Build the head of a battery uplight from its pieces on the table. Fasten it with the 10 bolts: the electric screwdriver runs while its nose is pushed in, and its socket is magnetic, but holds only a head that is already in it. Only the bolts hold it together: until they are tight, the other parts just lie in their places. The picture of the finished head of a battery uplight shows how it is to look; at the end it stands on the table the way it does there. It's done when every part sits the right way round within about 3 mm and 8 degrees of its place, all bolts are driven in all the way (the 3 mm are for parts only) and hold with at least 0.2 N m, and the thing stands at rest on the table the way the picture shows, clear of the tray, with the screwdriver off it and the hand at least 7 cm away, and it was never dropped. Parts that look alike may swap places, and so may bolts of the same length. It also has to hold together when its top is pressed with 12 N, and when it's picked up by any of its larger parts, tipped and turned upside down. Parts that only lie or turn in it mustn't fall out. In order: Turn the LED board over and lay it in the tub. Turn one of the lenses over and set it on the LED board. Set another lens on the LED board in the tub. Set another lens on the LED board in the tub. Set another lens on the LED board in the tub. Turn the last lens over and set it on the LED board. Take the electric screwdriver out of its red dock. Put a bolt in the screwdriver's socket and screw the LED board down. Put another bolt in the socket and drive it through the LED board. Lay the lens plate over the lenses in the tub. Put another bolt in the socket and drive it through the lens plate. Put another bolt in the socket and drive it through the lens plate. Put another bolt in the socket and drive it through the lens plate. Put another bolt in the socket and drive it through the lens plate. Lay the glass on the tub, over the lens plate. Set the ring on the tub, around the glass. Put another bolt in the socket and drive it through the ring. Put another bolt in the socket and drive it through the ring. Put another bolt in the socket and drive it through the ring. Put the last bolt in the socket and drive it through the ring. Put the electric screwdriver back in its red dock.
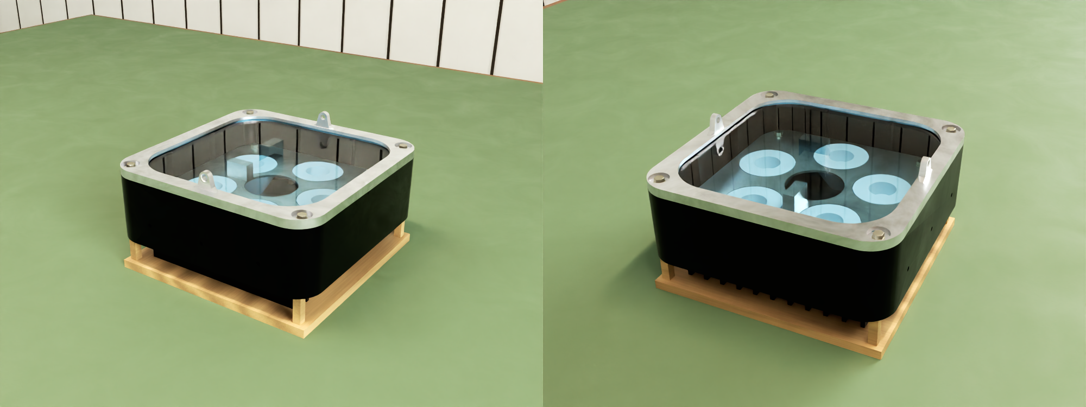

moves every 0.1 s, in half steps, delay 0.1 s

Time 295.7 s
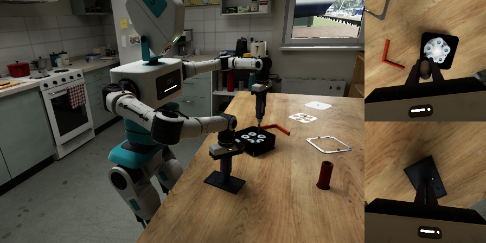C522 R537660466501600500406501467006e485575416 L596625548501600499431500427029e560565615

hold
hold
hold
hold
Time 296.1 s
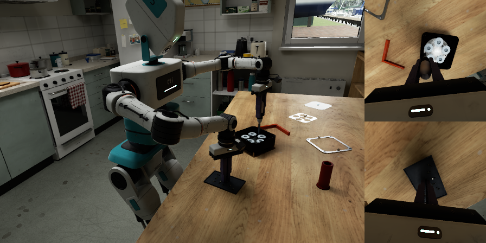C522 R537660466501600500406501467006e485575416 L596625548500600499431500427029e560565615

L499510502
hold
hold
hold
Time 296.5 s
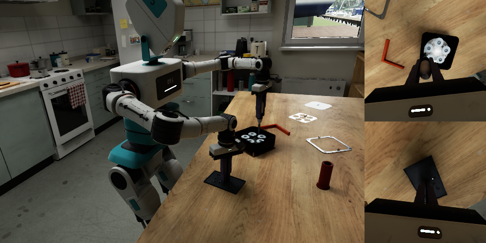C522 R537660466501600500406501467006e485575416 L596625548501600499432500427029e560565615

hold
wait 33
R500504500500500500494 L500508500
L500506500
R500500500 L500502500
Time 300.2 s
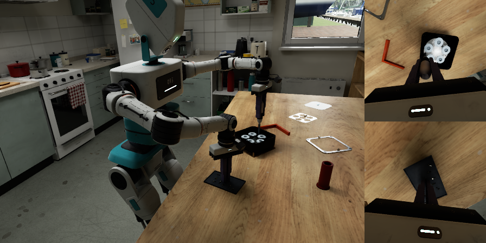C522 R537660466501600500406502467006e485575416 L596625548501600499431500427029e560565615

R500494500 L500498500
R502486501501498498500 L500490500
R505478503505490496500 L500478500
R515474506508478489500 L500460500
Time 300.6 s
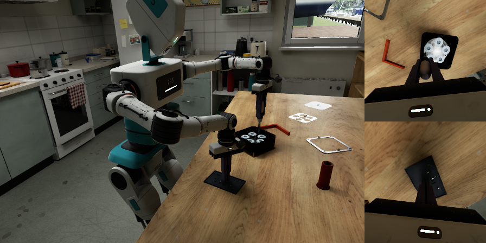C522 R538658466503600502407503464002e484574415 L596622548500600500431500427029e560564615

R525476509515466481500 L499444497
R534482514520454472500 L499438490
R539486516519442465500 L493440476
R541488517518438458500 L488450455e514472462
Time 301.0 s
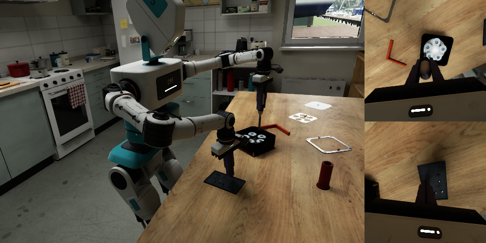C522 R544653469519597518427526437002e477575410 L595610546500600499431500427029e562560611

R541488517517438452500 L483468434
R543486517514440449500 L480482419
R542486518509442446500 L476494410
R542484518504446441500 L474498404
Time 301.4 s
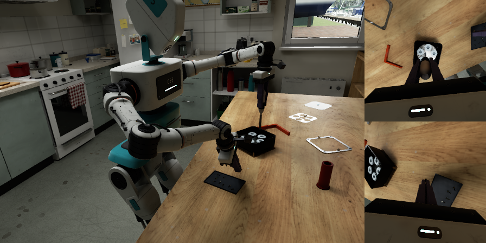C522 R554651472539582541477552418002e467581405 L591605529500600500431500427029e566556598

R542482516502448437500 L472500401e512488418
R540482515499452438500 L473498403
R538484514496460439500 L476496410
R537484515495464438500e473580517 L478494415
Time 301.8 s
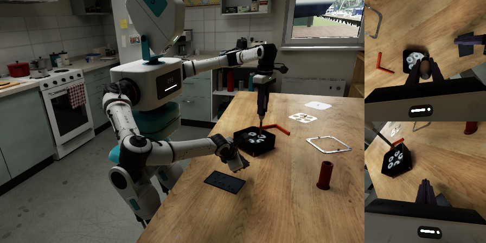C522 R563647475555560558531550419002e461591405 L585605508500600500431500427029e568554579

R535482515494468435500e465610536 L476492414e491488420
R534484514492472434500e468622555 L475490412
R531484510491478436500 L478488415
R527486510491482441500 L479488425
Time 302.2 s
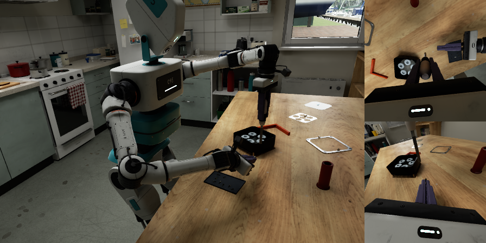C522 R570644478564535569566522428002e455614415 L580603489500600500431500427029e565552561

R521488507492488455500 L482490440
R512494507496492470500 L487494457
R507496504497496485500 L493500476
L497502489
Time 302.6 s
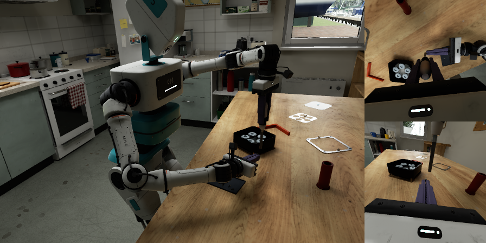C522 R574642479566521572573502432002e455622423 L577602479500600500431500427029e561551551

R500498500498500499500 L499502497
hold
R500500500
hold
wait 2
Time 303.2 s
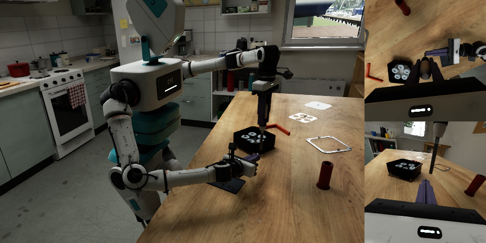C522 R574642479566522572573501432002e455622422 L577603478500600500431500428029e561551551

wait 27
L499500502
L496508503
L493518505
L491522509
L490518510e506504514
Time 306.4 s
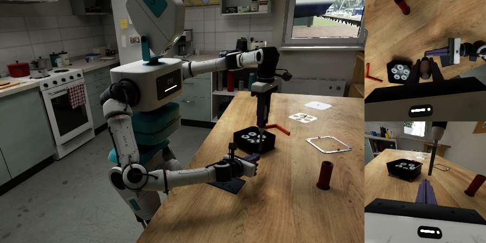C522 R574642479566522572573501432002e455622422 L576606479500600500431500428029e563553553

L494512506
L499506502
L500504500
L500504500502506501500
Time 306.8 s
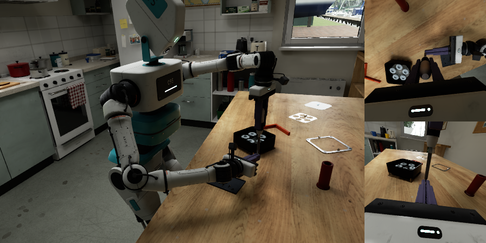C522 R574642479566522572573501432002e455622422 L575608480500600500431500427029e563554554

L500504500500534500500
R500496500 L500502500500566500500
L499502502500580500500
L499504502500582500500e501500503
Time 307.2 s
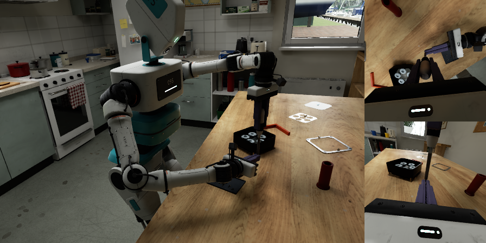C522 R574642479566522572573501432002e455622422 L575609480500600500411500455029e563555554

L500502500500582500500
L502500501501582498500
L500500500501582498500
L502502501501576498500e502500501
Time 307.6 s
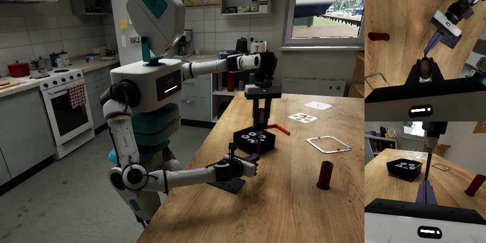C522 R574642479566522572573501432001e455622422 L574609480500600500401500516029e563556554

L500506500501548498500
R499498502501500498500 L500508500
R499496502506500494500 L502512501
R502494501510498490500 L503512499
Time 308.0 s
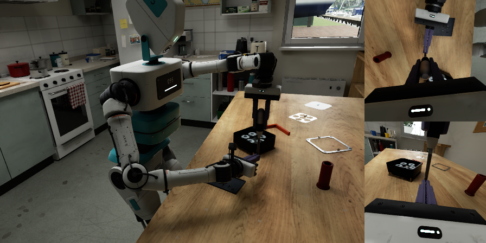C522 R574643479567521572573501432002e454623423 L574610480500600500410500543029e563556554

R502494501513498489500 L503510499
R501492503514500487500
R501492503514500487500 L500504500
R499492502513500489500 L500502500
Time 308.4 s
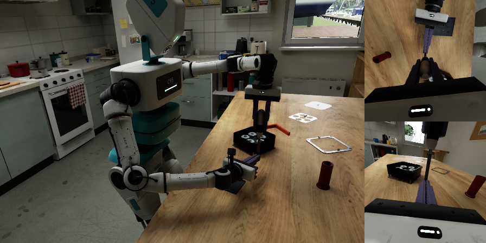C522 R574643479567510573573501432002e454628430 L574610480500600500410500543029e563556554

R499494502509500491500 L500502500
R499496502
hold
hold
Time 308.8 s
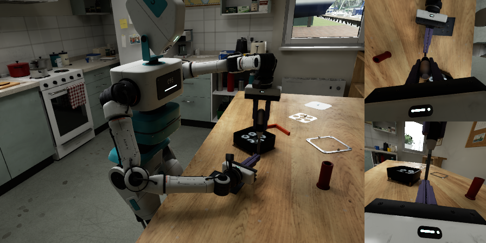C522 R574643479568504573573501432001e454630432 L574610480500600500410500543029e563556554

hold
hold
hold
R499498502500498500514
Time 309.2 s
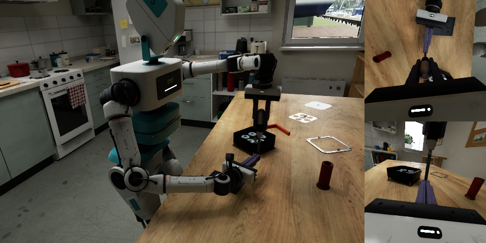C522 R574643479568504573573501432001e454630432 L574610480500600500410500543029e563556554

R500496500501498498511
R500496500501500498500
L500502500
hold
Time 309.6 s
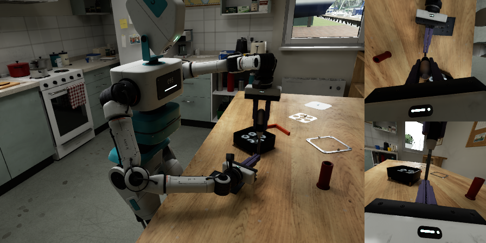C522 R574643480568504574574501432015e454630432 L574610480501600500410501543029e563556554

hold
hold
L498502499
L497498501
L497490501
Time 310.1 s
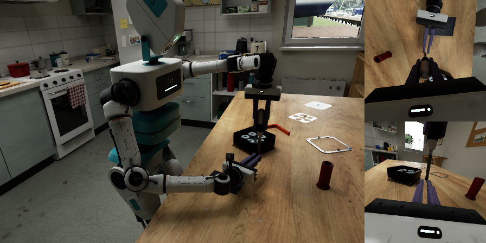C522 R574643480568504573574501432012e454629432 L574610480501600500410501543029e563555554

L497484501
L498476499
L501470498
L500472500
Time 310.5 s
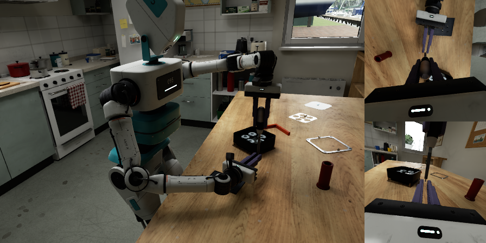C522 R574642479568503573573501432012e454630432 L574606480501600500410501543029e563553553

L498476499
L500480500
L500486500
hold
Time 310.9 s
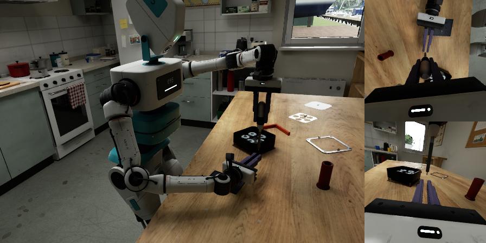C522 R574642479568504573573501432012e454630432 L574601480501600500410501543029e562552553

hold
hold
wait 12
R498500499 L501498503500498500500
R491498491496500503500 L500502513500492500500
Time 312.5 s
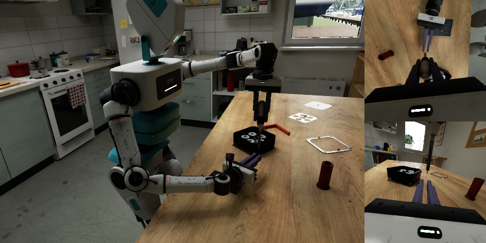C522 R574642479568504573573501432012e454630432 L574601480501600500409501542029e562552553

R483496482492500507500 L500506530500484500500
R470494468486500513500 L499508552500470500500e517502557
R457492454481500519500 L498510572500458500500
R446488439476500523500 L497508589499448502500
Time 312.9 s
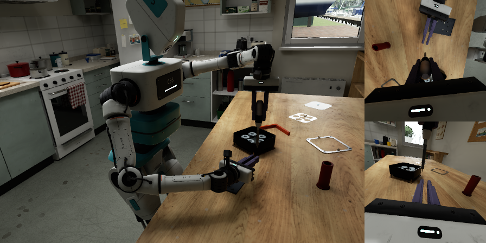C522 R568641472567518572573501432012e447623421 L574603491502600500402502522029e566553564

R440486429472498526500 L498508601499442502500
R433488425471498528500 L498506608501440503500
R429488425471500528500 L498504608502440501500e497504603
R429488425471500528500 L499504604502440501500
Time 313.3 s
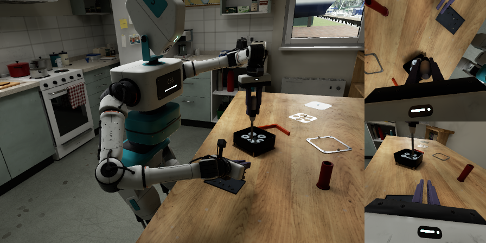C522 R553638456561546565573501431012e438604405 L574605514501600499403501477029e567555588

R431488426470498530500 L499508595501440503500
R432488425470498530500 L498526576499442502500
R431486422471498528500 L497544555500448500500
R429488421471498528500 L499550531502460501500
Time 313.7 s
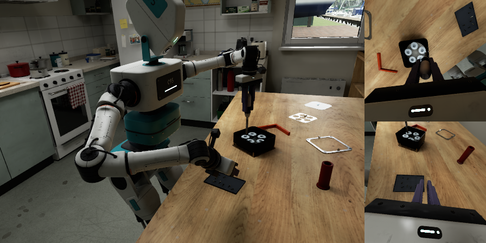C522 R538634440548570552573501431012e430590399 L574611531501600499421501438029e564559605

R429488421470498530500 L501548514502470501500e496514516
R431486422470498530500 L502534505500484500500
R432482425470500530500 L499518502500494500500
R431480426470500530500 L498506499
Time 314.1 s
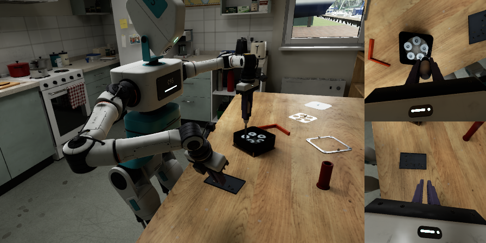C522 R523631422531589534572501431012e427582398 L574619533501600500431500428029e564561607

R427480424470498530500
R425480423470498530500 L500498500
R427480424471498528500
R436484434475498525500
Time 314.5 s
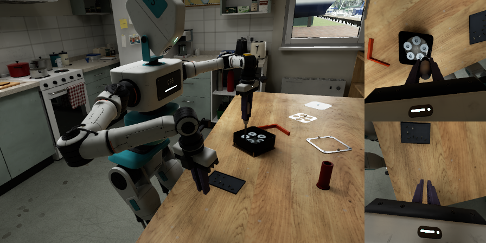C522 R507626406512598513572500430012e425577397 L574619533501600500431501428029e564561607

R446486444480500521500
R463490459486500517500
R478494474492498511500
R491498488
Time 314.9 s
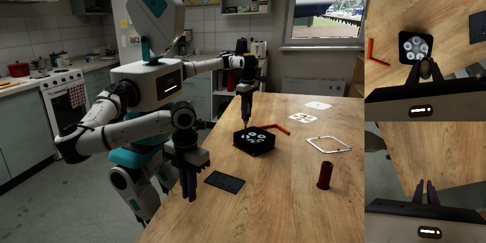C522 R498624397500600502572501431012e425575397 L574619533501600500431501428029e564561607

hold
hold
hold
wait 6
L497500501
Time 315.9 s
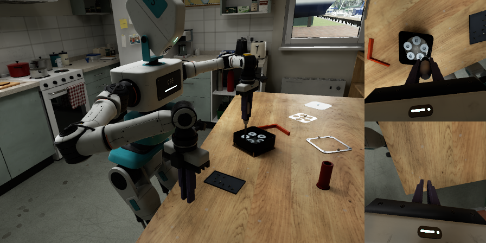C522 R498624396499600501572501431012e425575397 L574619533501600500431501428029e564561607

L491504504
L486508504
L492510502
L499510502
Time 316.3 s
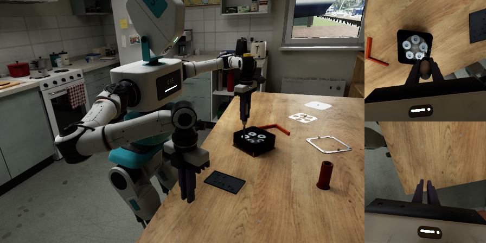C522 R498624396499600501572501431012e425575397 L572621533501600500431501428029e563562608

L502508501
L500506500
L500506500
L500508500
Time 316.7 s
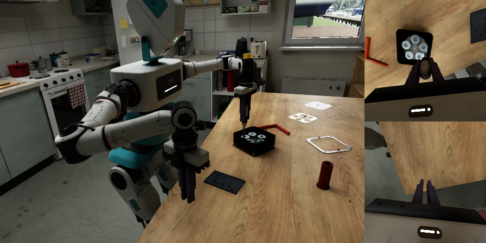C522 R498624396499600501572501431012e425575397 L572623533501600500431501428029e563563608

L500506500
L500508500
hold
L500508500
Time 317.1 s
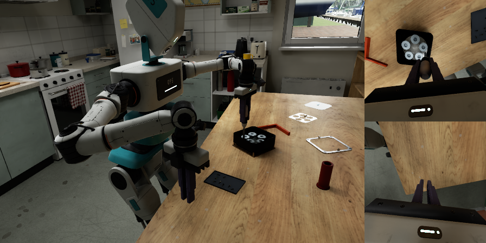C522 R498624396499600501572501431012e425575397 L572623533501600500431501428029e563563608

hold
L498506499
L500506500
hold
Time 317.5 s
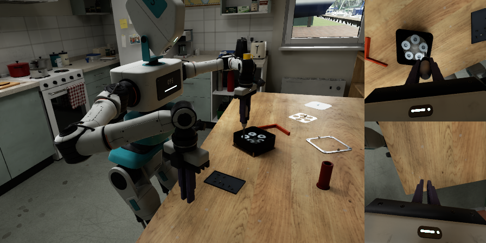C522 R498624396499600501572501431012e425575397 L572623533501600500431501428029e563563608

hold
L499506502
hold
hold
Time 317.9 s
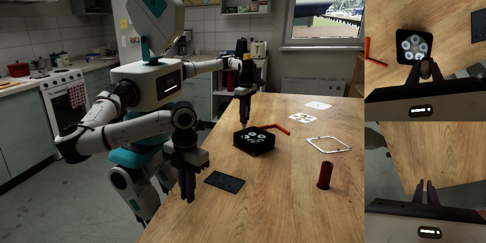C522 R498624396499600501572501431012e425575397 L572624533501600500431501428029e563563608

hold
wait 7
L500508500
hold
hold
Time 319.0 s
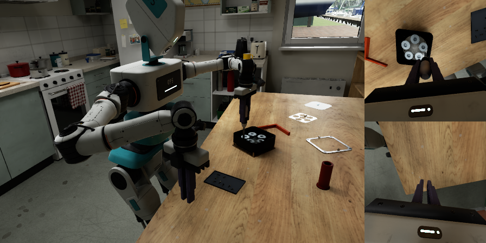C522 R498623396499600501572501431012e425575397 L572624533501600500431501428029e563563608

hold
L501508498
L503508499
L502508501
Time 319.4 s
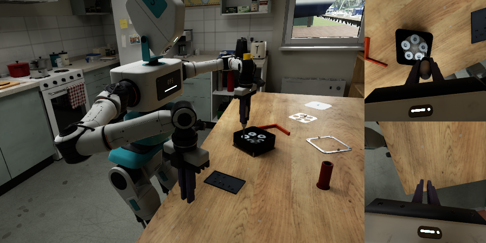C522 R498623396499600501572501431012e425575397 L572624533501600500431501428029e564564608

L499508502
L499508502
hold
hold
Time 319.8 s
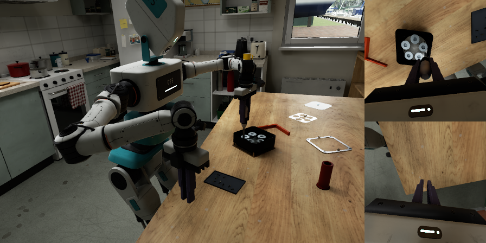C522 R498623396499600501572501431012e425575397 L572624534501600500431501428029e563564608

hold
L500508500
hold
hold
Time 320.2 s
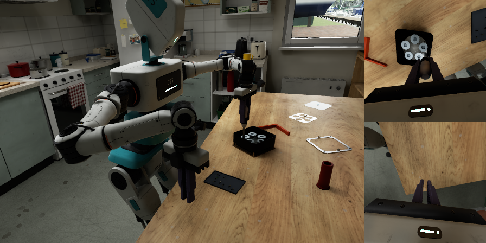C522 R498623396499600501572501431012e425575397 L572624533501600500431501428029e563564608

hold
hold
hold
hold
